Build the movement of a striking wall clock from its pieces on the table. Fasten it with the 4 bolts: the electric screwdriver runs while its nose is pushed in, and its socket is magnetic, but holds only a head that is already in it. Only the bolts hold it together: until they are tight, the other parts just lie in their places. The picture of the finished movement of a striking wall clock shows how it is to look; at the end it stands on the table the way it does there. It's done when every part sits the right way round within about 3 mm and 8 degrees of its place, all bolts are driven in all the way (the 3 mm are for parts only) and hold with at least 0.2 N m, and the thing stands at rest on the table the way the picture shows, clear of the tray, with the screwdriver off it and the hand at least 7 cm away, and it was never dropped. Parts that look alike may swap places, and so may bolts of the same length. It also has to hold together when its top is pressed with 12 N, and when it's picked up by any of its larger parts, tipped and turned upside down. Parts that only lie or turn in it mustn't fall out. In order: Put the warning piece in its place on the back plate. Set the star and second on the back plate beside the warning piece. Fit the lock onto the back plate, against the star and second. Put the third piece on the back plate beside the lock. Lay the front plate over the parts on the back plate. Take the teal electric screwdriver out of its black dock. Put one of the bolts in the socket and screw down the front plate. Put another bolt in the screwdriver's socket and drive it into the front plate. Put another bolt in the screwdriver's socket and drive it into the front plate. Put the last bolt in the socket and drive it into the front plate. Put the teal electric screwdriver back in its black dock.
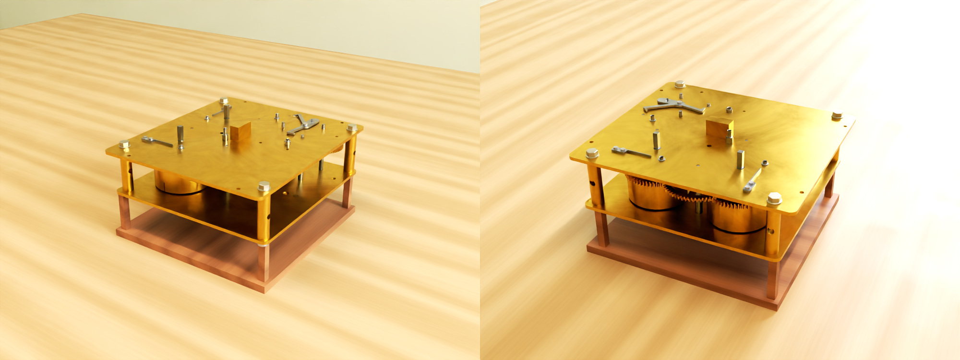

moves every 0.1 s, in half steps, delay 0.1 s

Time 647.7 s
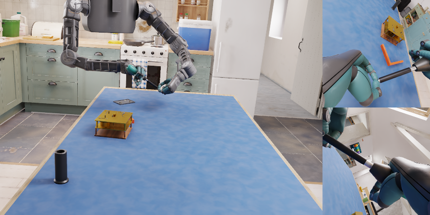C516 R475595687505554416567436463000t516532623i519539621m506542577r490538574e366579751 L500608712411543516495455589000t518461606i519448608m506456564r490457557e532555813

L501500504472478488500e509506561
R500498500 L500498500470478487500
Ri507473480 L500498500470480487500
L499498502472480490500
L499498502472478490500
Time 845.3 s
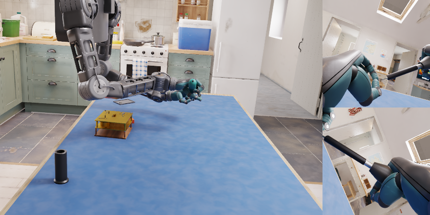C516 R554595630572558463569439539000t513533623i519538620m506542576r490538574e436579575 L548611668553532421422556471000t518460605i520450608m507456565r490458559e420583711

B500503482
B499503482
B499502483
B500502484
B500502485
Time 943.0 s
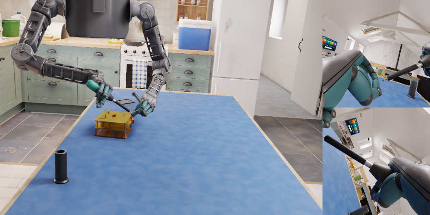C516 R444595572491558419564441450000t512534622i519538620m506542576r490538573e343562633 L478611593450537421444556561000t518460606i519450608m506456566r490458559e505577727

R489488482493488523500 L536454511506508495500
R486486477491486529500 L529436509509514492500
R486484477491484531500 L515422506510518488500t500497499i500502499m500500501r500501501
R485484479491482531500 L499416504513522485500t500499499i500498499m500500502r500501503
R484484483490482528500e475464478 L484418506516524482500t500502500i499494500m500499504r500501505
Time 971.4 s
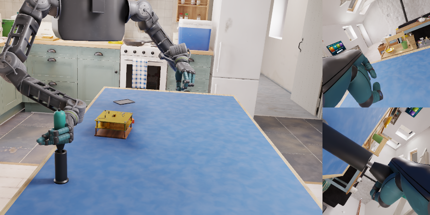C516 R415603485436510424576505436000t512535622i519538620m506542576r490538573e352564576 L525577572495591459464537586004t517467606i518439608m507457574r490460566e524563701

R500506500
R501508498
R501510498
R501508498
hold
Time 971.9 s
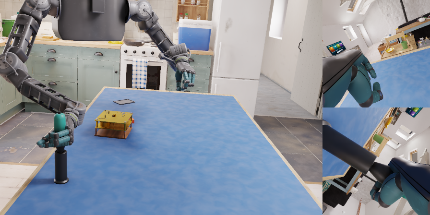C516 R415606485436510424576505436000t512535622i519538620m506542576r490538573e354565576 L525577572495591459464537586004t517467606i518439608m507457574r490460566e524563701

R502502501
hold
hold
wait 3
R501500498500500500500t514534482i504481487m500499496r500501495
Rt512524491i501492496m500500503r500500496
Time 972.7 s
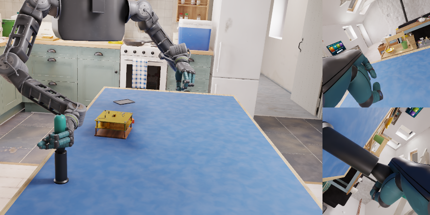C516 R415606485436510424576505436000t512535622i519538620m506542576r490538573e354565577 L525577572495591459464537586004t517467606i518439608m507457574r490460566e524563701

Rt508502502i498523507m499504521r500499508
Rt506469505i499552507m498535545r498518537
Rt503458503i501561503m498560544r496552548
Rt499461499i501540499m499560526r497562536
Rt499474495i503518497r500546512
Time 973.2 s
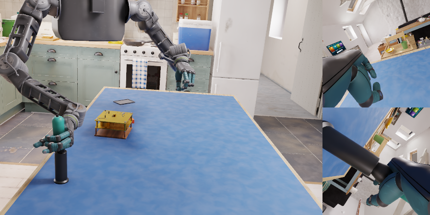C516 R416606485436510424577505436068t516504627i518592628m504584625r487568619e354565576 L525577572495591459464537586004t517467606i518439608m507457574r490460566e524563701

Rt500484495i502509497r501520500
R498500499r500510499
Rt500498499r500508499
Rt500502501
R501500502t500503502
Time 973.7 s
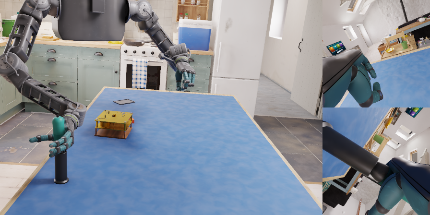C516 R415606484436510424576505436096t515485622i520601626m504606626r488605622e354565576 L525577572495591459464537586004t517467606i518439608m507457574r490460566e524563701

R503500505
R507500511
R514498517
R520496523
R525496528
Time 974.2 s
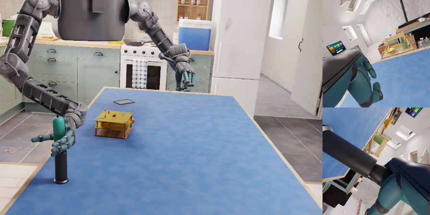C516 R417606487436510424576505436096t515488623i520601626m504606626r488607622e354565577 L525577572495591459464537586004t517467606i518439608m507457574r490460566e524563701

R529496536
R537494544
R547494554e524510509
R553494560
R552492557
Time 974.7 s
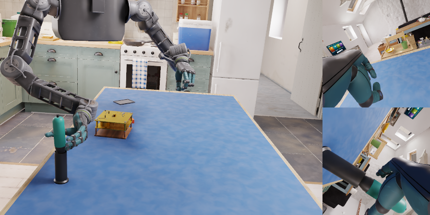C516 R425605497436510424576505436096t515487623i520601626m504607626r488607622e358568580 L525577572495591459464537586004t517467606i518439608m507457574r490460566e524563701

R543492550
R530496538
R522498525
R511498514
hold
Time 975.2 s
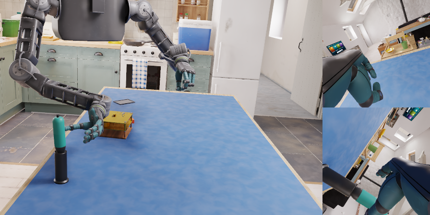C516 R436603509436510424576505436096t515487623i521601626m504607626r488607622e364570583 L525577572495591459464537586004t517467606i518439608m507457574r490460566e524563701

R500500500
hold
hold
hold
hold
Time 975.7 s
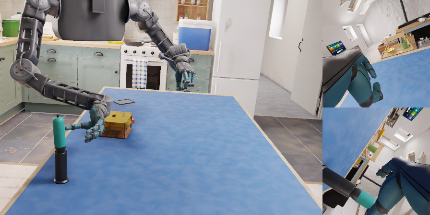C516 R436603509436510424576505436096t515487623i521601626m504607626r488607622e365570583 L525577572495591459464537586004t517467606i518439608m507457574r490460566e524563701

hold
hold
hold
hold
hold
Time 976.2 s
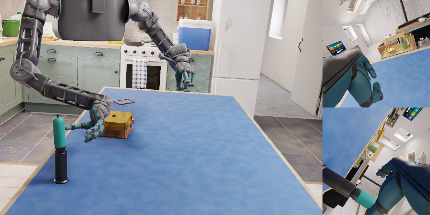C516 R436603509436510424576505436096t515487623i521601626m504607626r488607622e365570583 L525577572495591459464537586004t517467606i518439608m507457574r490460566e524563701

done
